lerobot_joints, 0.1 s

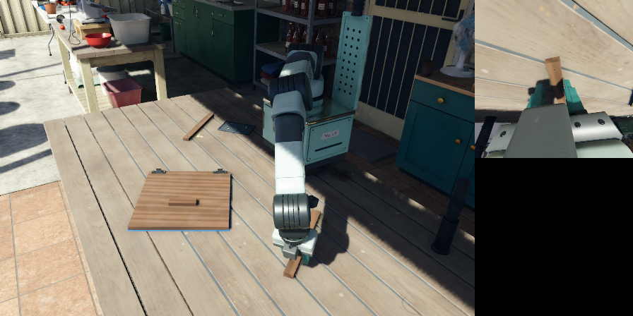R joints -44 83 18 42 -11 81 19, 344 420 44, -34 -25 -91, 58 -81 0, 40. Camera 830 963 729, -43 -75 -49, -87 50 0
{"j1.pos": -44.1, "j2.pos": 82.6, "j3.pos": 17.7, "j4.pos": 42.3, "j5.pos": -11.4, "j6.pos": 80.8, "j7.pos": 19.1, "grip.pos": 42}

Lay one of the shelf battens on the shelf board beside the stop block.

{"j1.pos": -43.9, "j2.pos": 82.9, "j3.pos": 17.6, "j4.pos": 42.3, "j5.pos": -11.5, "j6.pos": 80.6, "j7.pos": 18.9, "grip.pos": 42}
